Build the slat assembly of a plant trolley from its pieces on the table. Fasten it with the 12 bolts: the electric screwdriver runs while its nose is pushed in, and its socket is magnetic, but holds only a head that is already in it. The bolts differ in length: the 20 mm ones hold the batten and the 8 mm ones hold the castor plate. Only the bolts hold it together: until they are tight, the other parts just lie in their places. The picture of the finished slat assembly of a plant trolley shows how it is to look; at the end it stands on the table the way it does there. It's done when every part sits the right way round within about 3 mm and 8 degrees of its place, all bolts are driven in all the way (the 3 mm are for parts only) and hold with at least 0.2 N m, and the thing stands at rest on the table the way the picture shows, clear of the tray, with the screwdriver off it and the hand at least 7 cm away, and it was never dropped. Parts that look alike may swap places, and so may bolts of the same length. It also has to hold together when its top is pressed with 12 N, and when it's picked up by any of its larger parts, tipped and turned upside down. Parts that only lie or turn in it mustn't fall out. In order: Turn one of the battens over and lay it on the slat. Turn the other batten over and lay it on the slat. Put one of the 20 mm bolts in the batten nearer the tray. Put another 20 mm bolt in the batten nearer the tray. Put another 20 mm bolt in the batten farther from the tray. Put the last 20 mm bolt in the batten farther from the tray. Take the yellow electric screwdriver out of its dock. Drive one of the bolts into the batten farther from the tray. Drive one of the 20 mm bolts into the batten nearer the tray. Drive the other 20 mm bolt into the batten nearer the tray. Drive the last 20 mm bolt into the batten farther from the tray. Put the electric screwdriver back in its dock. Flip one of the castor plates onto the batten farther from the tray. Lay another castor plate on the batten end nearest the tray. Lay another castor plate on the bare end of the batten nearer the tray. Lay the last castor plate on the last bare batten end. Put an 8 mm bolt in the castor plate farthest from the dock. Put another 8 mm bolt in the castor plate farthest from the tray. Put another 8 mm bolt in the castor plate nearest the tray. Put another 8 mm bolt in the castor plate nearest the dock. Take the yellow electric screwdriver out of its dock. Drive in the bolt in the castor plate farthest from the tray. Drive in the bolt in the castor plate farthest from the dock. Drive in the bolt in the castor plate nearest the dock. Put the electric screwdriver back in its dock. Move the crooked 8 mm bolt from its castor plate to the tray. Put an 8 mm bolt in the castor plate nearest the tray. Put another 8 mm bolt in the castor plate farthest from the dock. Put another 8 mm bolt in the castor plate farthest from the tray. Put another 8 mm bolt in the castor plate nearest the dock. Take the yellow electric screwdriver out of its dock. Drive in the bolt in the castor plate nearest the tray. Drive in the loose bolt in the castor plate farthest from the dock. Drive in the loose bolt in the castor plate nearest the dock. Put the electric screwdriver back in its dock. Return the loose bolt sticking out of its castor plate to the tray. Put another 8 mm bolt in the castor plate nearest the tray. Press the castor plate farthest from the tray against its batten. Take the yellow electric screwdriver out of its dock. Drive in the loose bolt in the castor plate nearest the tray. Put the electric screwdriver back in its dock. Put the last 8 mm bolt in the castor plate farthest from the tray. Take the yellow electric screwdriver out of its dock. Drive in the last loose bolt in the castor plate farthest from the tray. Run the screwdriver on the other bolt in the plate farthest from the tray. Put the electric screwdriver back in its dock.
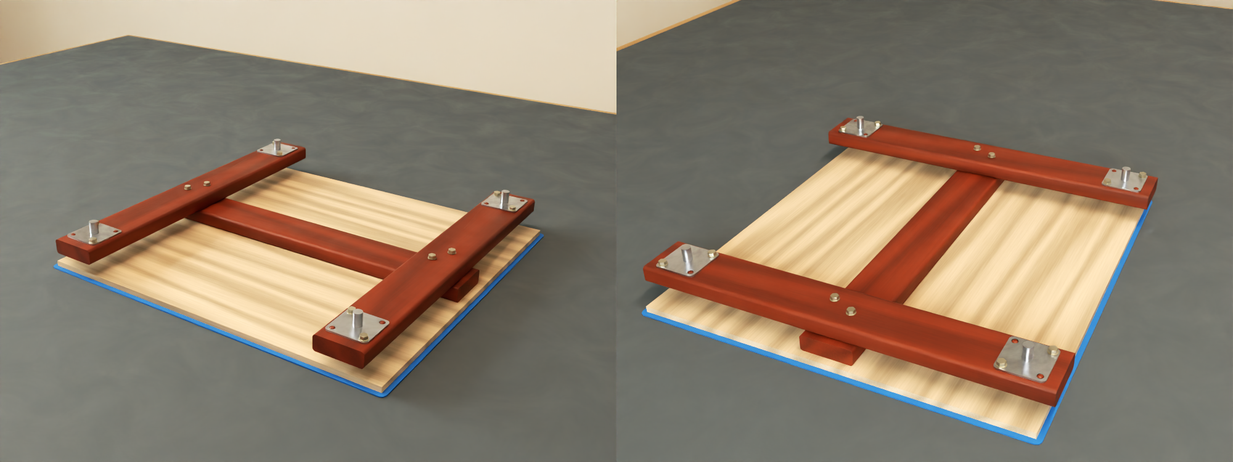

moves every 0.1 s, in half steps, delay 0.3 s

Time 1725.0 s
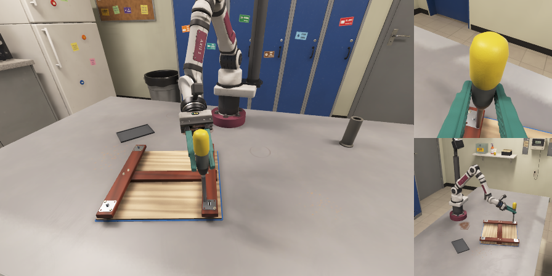C531 R497570333515549414401502484029

hold
hold
hold
hold
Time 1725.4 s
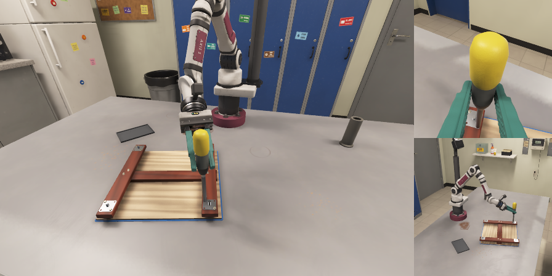C531 R497570333515549414401502484029

hold
hold
hold
hold
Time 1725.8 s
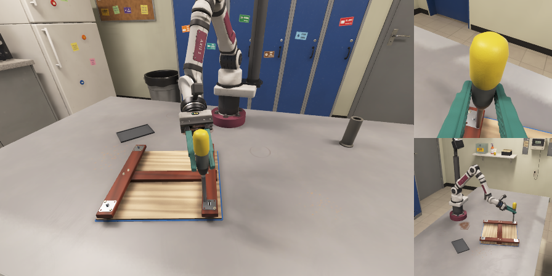C531 R497570333515549414401502484029

hold
hold
hold
hold
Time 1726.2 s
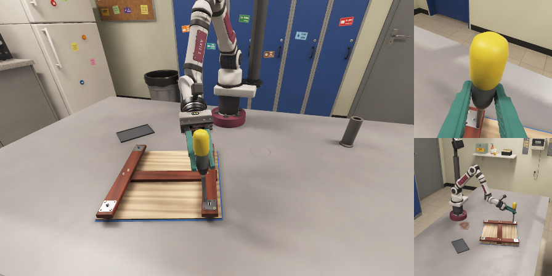C531 R497570333515549414401502484029

hold
hold
hold
hold
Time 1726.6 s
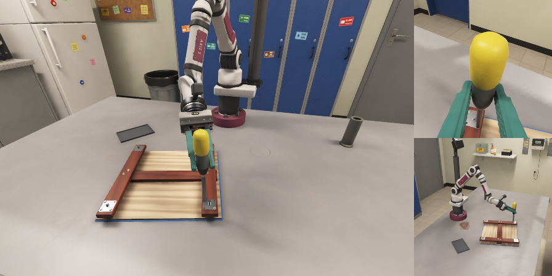C531 R497570333515549414401502484029

hold
hold
hold
hold
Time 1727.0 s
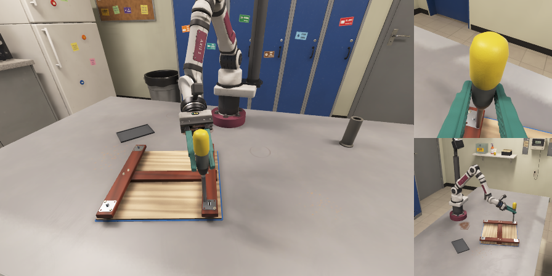C531 R497570333515549414401502484029

hold
hold
hold
hold
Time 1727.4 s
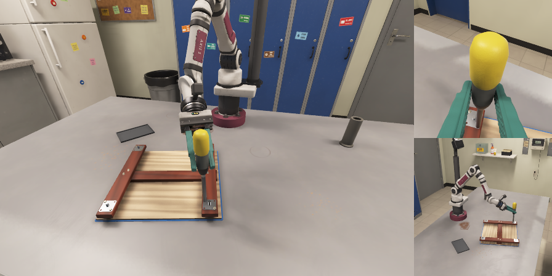C531 R497570333515549414401502484029

hold
hold
hold
hold
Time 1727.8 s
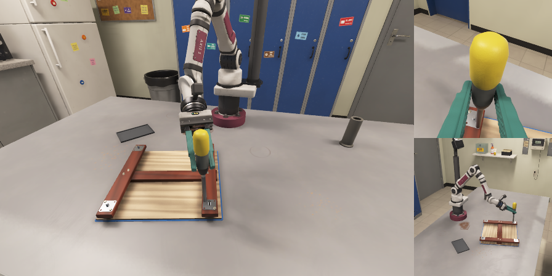C531 R497570333515549414401502484029

hold
hold
hold
hold
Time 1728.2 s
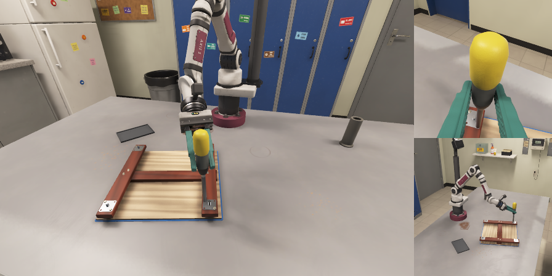C531 R497570333515549414401502484029

hold
hold
hold
hold
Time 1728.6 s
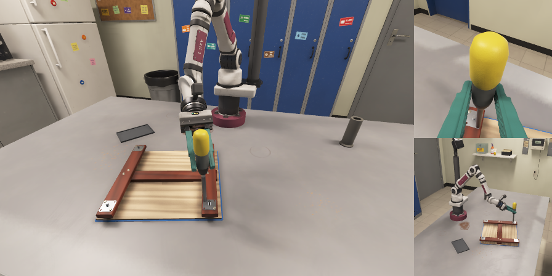C531 R497570333515549414401502484029

hold
R500502500
R500500500
R500498500
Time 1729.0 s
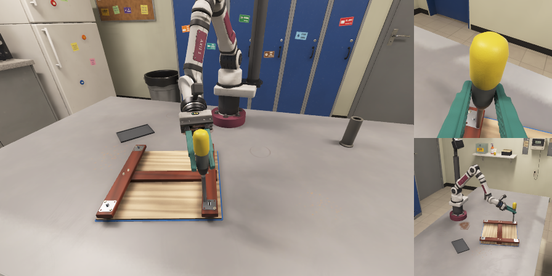C531 R497570333515549414401502484029

R500494500
R500490498
R502484498
R502478500
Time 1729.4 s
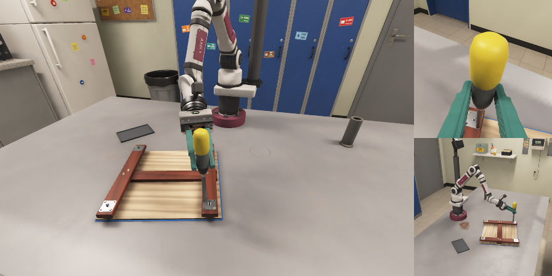C531 R497570332515549414401502484029

R506476496
R513480487
R519484481
R522490476
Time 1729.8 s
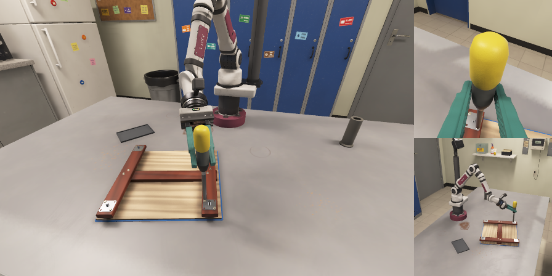C531 R497566332514550415401501484029

R522496476
R517498481
R509498487
R504500494
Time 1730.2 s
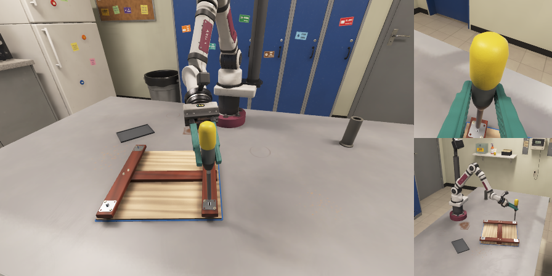C531 R501564328514550415401501484029

R502500498
hold
hold
hold
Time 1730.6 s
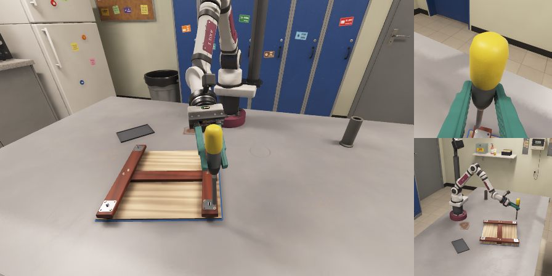C531 R503564325514550415401501484029

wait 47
R500502500
R500508502
R500514504
R500516506
R498516506
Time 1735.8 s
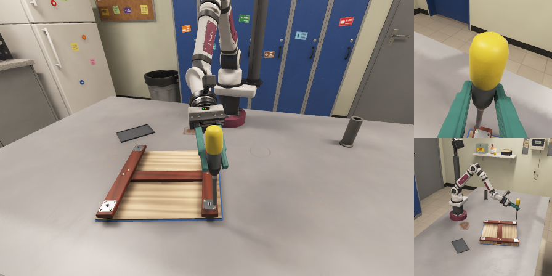C531 R503564325514550415401501484029

R498514504
R500510500
R500508500
R500506500
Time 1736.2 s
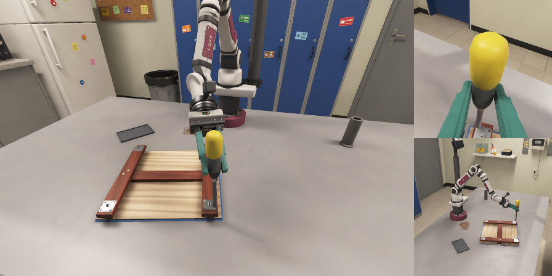C531 R503568326514550414401501484029

R500508500
R500508500
R500508500
R500508500
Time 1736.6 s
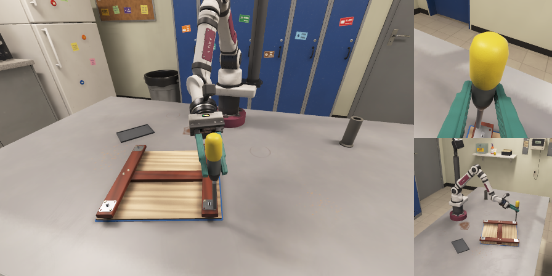C531 R503569326515550414401502484029

R500508500
R500508500
R498508500
hold
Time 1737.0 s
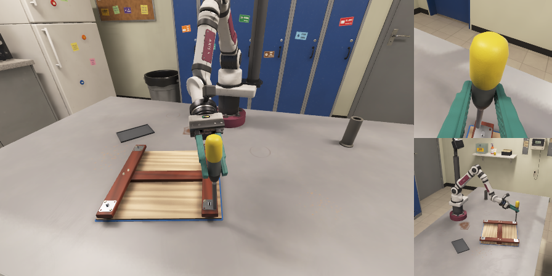C531 R503570326515549414401501484029

hold
hold
hold
hold
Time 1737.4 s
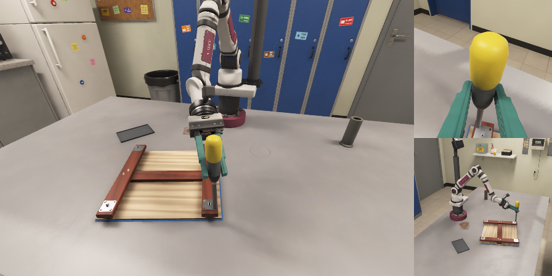C531 R503570326515549414401502484029

hold
hold
hold
hold
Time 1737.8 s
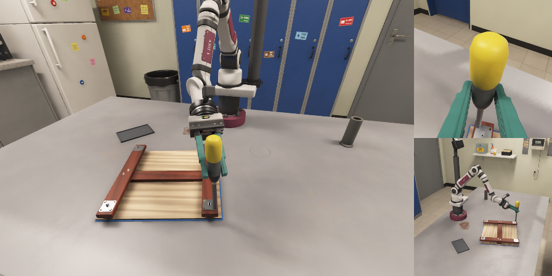C531 R503570326515549414401502484029

hold
hold
hold
hold
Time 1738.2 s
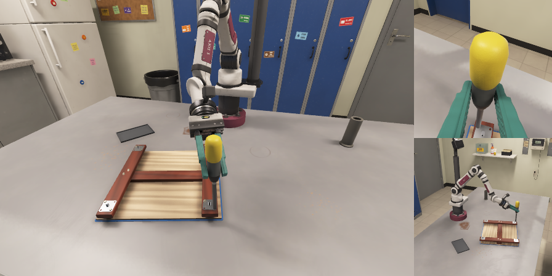C531 R503570326515549414401502484029

hold
hold
hold
hold
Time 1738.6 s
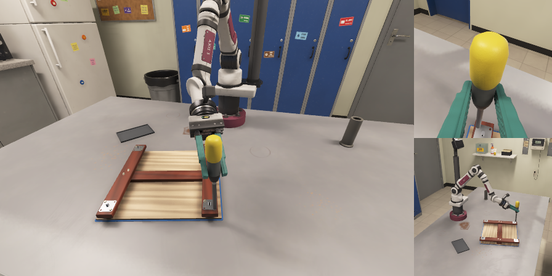C531 R503570326515549414401502484029

hold
hold
hold
hold
